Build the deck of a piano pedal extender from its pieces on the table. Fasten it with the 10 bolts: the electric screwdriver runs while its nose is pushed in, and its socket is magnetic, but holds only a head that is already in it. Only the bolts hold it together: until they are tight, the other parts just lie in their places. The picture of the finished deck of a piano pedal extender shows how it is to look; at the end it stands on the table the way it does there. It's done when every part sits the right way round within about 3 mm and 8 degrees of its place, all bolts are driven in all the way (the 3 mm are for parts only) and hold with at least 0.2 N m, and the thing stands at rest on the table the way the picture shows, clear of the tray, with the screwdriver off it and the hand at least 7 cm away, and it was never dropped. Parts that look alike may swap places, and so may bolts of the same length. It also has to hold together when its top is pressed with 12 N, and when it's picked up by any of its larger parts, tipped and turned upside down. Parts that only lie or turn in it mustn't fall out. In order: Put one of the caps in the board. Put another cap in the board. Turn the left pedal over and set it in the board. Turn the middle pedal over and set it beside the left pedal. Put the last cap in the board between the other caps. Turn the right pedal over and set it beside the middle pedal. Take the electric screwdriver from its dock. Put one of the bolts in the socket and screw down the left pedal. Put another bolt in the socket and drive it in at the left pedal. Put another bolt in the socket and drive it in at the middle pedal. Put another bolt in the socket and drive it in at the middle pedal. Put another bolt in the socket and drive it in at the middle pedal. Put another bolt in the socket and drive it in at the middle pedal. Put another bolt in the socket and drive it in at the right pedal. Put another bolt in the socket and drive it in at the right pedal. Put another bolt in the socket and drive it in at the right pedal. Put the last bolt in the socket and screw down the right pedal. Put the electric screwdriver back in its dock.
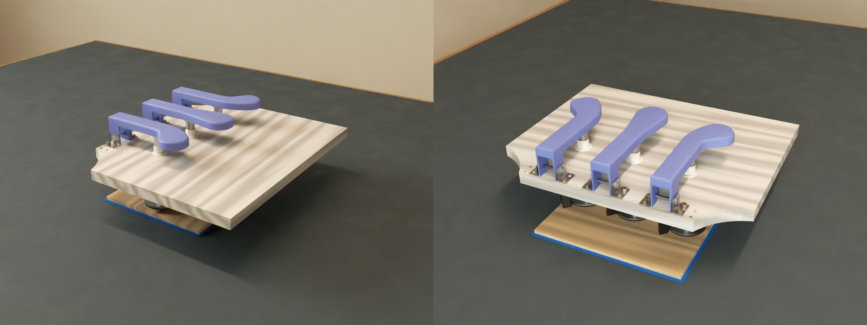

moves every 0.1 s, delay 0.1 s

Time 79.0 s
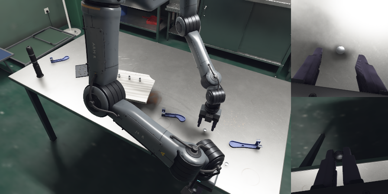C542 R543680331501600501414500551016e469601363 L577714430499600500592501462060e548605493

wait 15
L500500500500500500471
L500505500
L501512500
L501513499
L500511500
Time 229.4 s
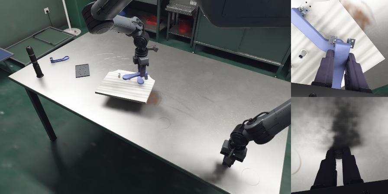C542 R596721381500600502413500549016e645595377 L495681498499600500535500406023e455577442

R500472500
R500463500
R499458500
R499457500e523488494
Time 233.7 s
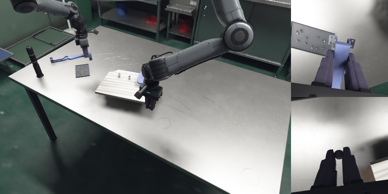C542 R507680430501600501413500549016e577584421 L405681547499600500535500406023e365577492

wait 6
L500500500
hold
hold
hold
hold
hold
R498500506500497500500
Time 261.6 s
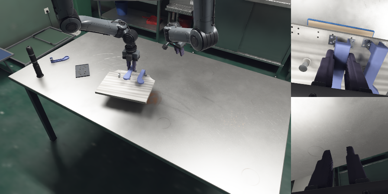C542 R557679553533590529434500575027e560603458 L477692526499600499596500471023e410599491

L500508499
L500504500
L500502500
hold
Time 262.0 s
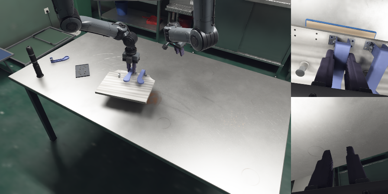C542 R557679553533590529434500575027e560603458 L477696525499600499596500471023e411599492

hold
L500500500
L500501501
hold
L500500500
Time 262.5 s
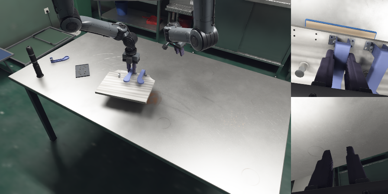C542 R557679553533590529434500575027e560603458 L477696526499600499596500471023e411599492

hold
L500501500
hold
hold
hold
hold
hold
hold
hold
hold
hold
hold
hold
hold
hold
hold
hold
hold
hold
hold
hold
hold
hold
hold
hold
hold
hold
hold
hold
hold
hold
hold
hold
L500501500
L500502500
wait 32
L500502500500500500515
hold
hold
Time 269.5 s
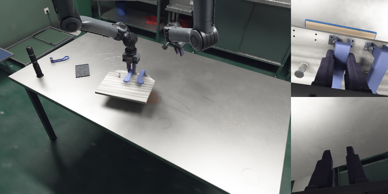C542 R557679553533590529434499575027e560603458 L477696525499600499596500471023e411599492

hold
hold
hold
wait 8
L500495500
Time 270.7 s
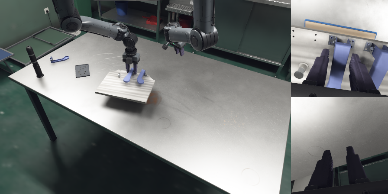C542 R557679553533590529434500575027e560603458 L477697525499600499596500471038e411599492

L500484500
L501475503
L502470508e502503494
L503471510
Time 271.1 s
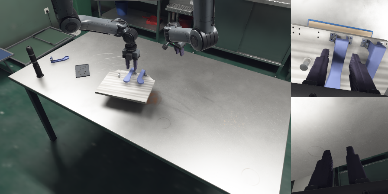C542 R557679553533590529434499575027e560603458 L477688527500600499596500471038e410599491

L503476510
L503484508
L501493503
hold
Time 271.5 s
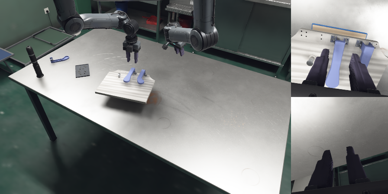C542 R557679553533590529434499575027e560603458 L478679530500600499596500471038e413600490

hold
hold
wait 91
L501500501e498495511
Le495490523
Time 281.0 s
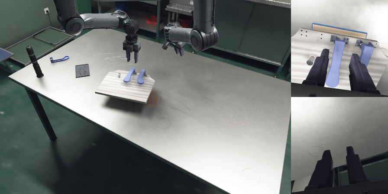C542 R557679553533590529434500575027e560603458 L478679530499600499596500471038e412599492

Le493487529
Le494486529
Le495484528
Le497483528
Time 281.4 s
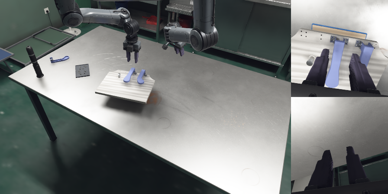C542 R557679553533590529434499575027e560603458 L479679530499600499596500471038e410593504

Le499482528
Le500481527
Le502479527
Le504478526
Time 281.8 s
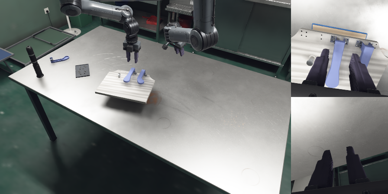C542 R557679553533590529434499575027e560603458 L478679530499600499596500471038e410587513

Le506478525
Le508477524
Le510476522
Le513475521
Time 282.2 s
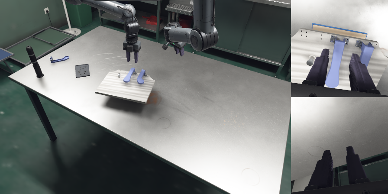C542 R557679553533590529434500575027e560603458 L478679530499600499596500471038e413577524

L500499499e514475520
L500491499e508479516
L499480500
L499471500
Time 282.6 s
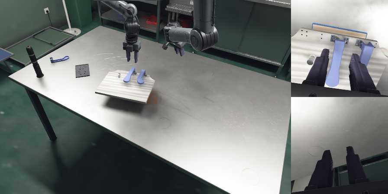C542 R557679553533590529434499575027e560603458 L479677530499600499596500471038e417566533

L500466501
L501463501
L500463500e496477512
L500467500
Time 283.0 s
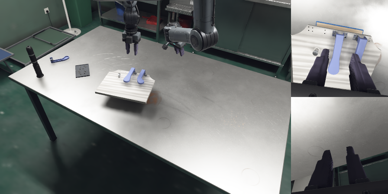C542 R557679553533590529434499575027e560603458 L478661530500600499596500471038e414557538

L501475500
L501485499e500490504
hold
hold
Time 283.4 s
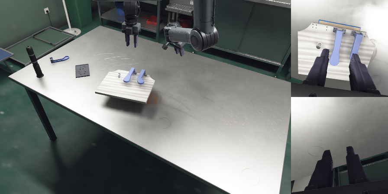C542 R557679553533590529434500575027e560603458 L478652530499600499596500471038e413553540

hold
hold
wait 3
B502502503
B507507513
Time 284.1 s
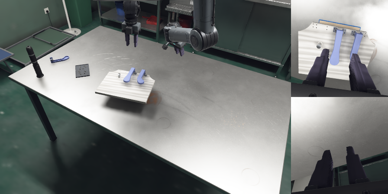C542 R557679553533590529434499575027e560603458 L478652530499600499596500471038e413553540

B515514528
B523522542
B529529553
B533534562
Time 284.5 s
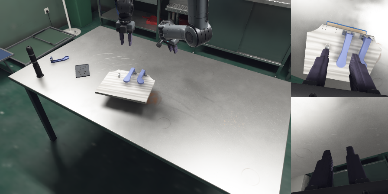C542 R540679567530590532427499569027e549603476 L464652537499600499598500480038e394553540

B536538569
B538540572
B538540572
B536537569
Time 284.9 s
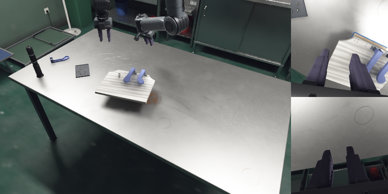C542 R502679589523590537416499554027e531603498 L433652545500600499600500499038e368553536

B533534563
B528529554
B523523543
B516516531
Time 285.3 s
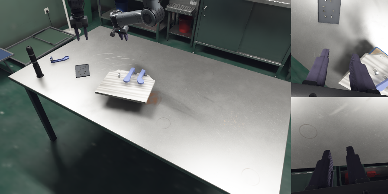C542 R459679604516590541407499537027e505603520 L399652547500600499598500518038e338553526

B508508516
B505503508
B510502513
B520504526
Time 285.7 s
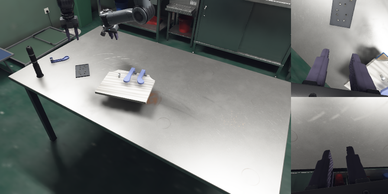C542 R445679606513590542405500531027e496603527 L389652546500600499597500524038e329553521

B531507541
B540511553
B547513563
B551514569
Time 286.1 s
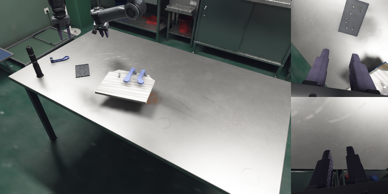C542 R417679617507590543401500517027e474603548 L370652550500600499593500538038e310553515

B553515572
B553515572
B551514569
B546513563
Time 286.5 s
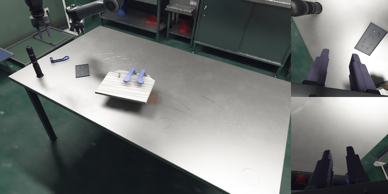C542 R374679625499590544400500498027e449603566 L341652550500600499584500555038e292553506

B540511554
B532508544
B522505531
B511503516
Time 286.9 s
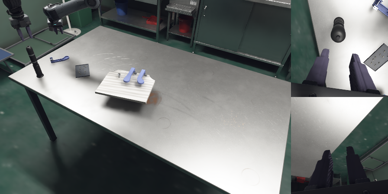C542 R333679625491590543402499480027e416603581 L315652545500600499572500569038e274553492

hold
hold
hold
hold
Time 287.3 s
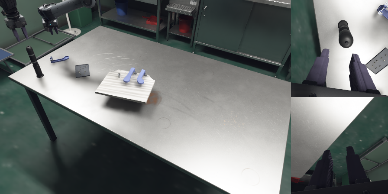C542 R331679625490590543402500478027e416603581 L313652544501600499571500570038e274553492

hold
hold
hold
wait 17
R501501499500493498540
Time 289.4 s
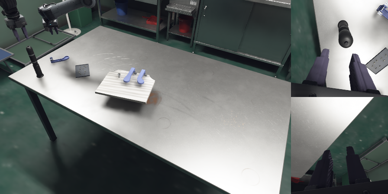C542 R331679625490590543402500478027e415603581 L313652544501600499571500570038e274553492

R503503497500482495540
R505505496500470492540
R507507495500461490540
R507508494501456490540
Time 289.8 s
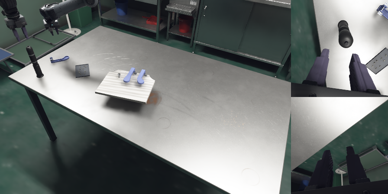C542 R331680624486591539412506454028e420602584 L313652544501600499571500570038e274553492

R508508493502455491528
R508507493504455493500
R508508493505454494500
R507508493505454494500
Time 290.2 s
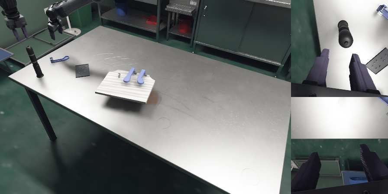C542 R334683621475592530461519410070e429598592 L313652544501600499571500570038e274553492

R507507493506455495500
R508507493508455496500
R508508493509455497500
R507507494510455499500
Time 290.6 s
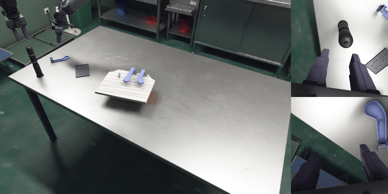C542 R336687617466592519530530409070e433591606 L313652544501600499571500570038e274553492

R507507494511456500500
R508507494512456501500
R508507493513456502500
R508507493514456504500
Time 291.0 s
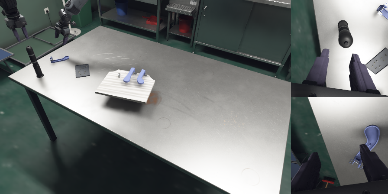C542 R339690613457590508579541454070e432583618 L313652544501600499571500570038e274553492

R508507493515457505500
R509507493516458506500
R509507493517458507500
R508506493518458508500
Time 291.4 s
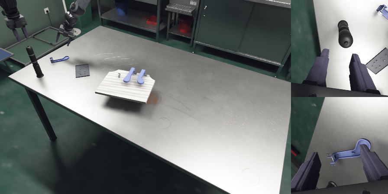C542 R344693609449586497584550522070e430579625 L313652544501600499571500570038e274553492

R508506493519459509500
R508506493519460510500
R508507493520460512500
R507507493521461513500
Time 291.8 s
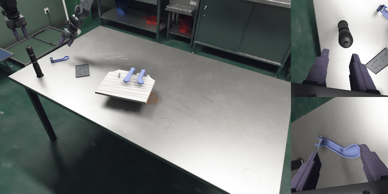C542 R349697606443581487545544578070e428578628 L313652544501600499571500570038e274553492

R505508492522462514500
R500513491521465514500
R494520489520468514500
R488523488515477511500
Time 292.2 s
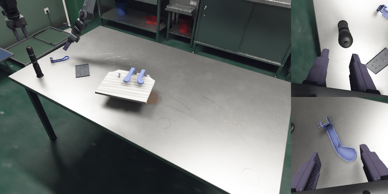C542 R351703603436574477479513597070e420583625 L313652544501600499571500570038e274553492

R483522490507489505500
R486516494
R493507497
hold
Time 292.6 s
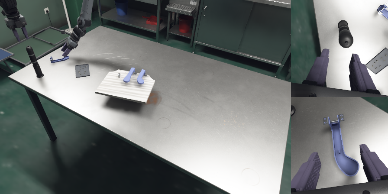C542 R346711599435571474464501593070e414589620 L313652544501600499571501570038e274553492

R501500501
hold
hold
hold
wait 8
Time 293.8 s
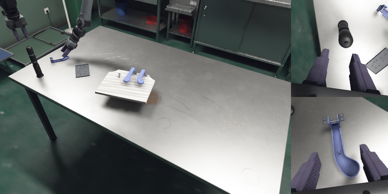C542 R346711599435571474464501593070e414589620 L313652544501600499571500570038e274553492

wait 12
R498502499500500500466
R492509495
R486515492500499500500
R485515491
R488513494
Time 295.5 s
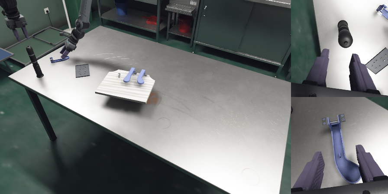C542 R341716597435571473463501593043e408593614 L313652544501600499571501570038e274553492

R490511496
R491508496
R495506497
R499504499
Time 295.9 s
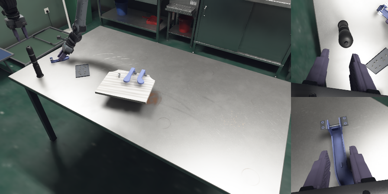C542 R337720595435571473463501593036e402597608 L313652544501600499571501570038e274553492

hold
R499501501
hold
hold
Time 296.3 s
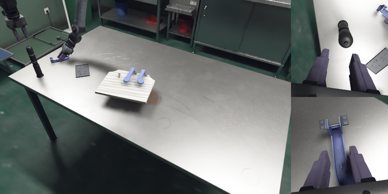C542 R337721595435571474463501593036e402597608 L313652544501600499571500570038e274553492

hold
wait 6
R500501500500500500464
hold
hold
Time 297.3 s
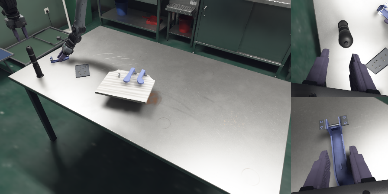C542 R337721595435571473463501593036e401597607 L313652544501600499571500570038e274553492

hold
hold
hold
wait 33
R500493500
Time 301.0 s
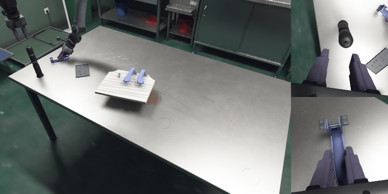C542 R337721595435571473463501593024e401597607 L313652544501600499571500570038e274553492

R500479500
R500465500498501501500
R498457499493503501500
R494456494484508500500
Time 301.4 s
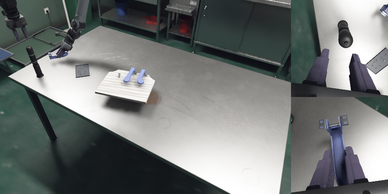C542 R337708595435570472466505594024e411589620 L313652544501600499571500570038e274553492

R488458490472514499500
R485463487463517498500
R484469487459517497500
R485472487458515495500
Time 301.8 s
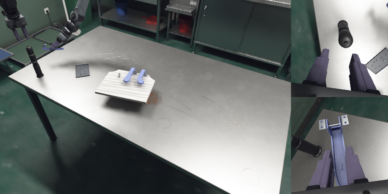C542 R331691589428554456489553584024e416585624 L313652544501600499571500570038e274553492

R486473487458513493500
R486473488458510491500
R485473488458508489500
R485472488458506488500 L498498501503494499522
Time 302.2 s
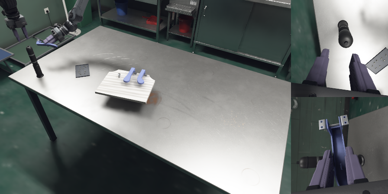C542 R324678584425531441510593536024e415588621 L313652544501600499571500570038e274553492

R486472488458503487500 L495493504509482498500
R486472488458500486500 L491489506515471496500
R485472488458498485500 L488486508519464492500
R486472488459495484500 L487484509520461488500
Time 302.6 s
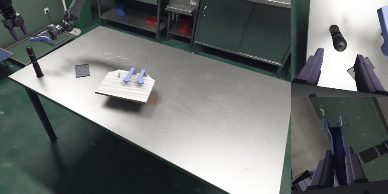C542 R318665580428504431531591474024e408591617 L310648546504598520538480590060e270555475

R487472489460492484500 L487483509521460484500
R488474491464491485500 L487484511521461481500e507511436
R491479492471492487500 L487486512520463478500
R494486495481494491500 L489494518519467478500
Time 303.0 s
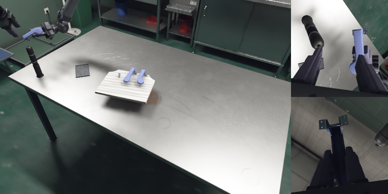C542 R313655577435483426552561440024e399593615 L306642549508587548482454587060e270559454

R498495498492497496500 L493509526515475481500
L497519530510484486500
L501522528
L502519519502498499500
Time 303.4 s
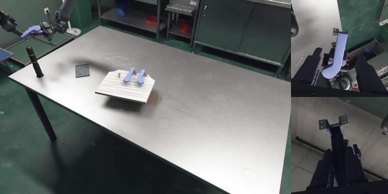C542 R312653576436478426558550435024e394593614 L304647560509575566444449566060e277568445

R500499500 L501510509
hold
hold
hold
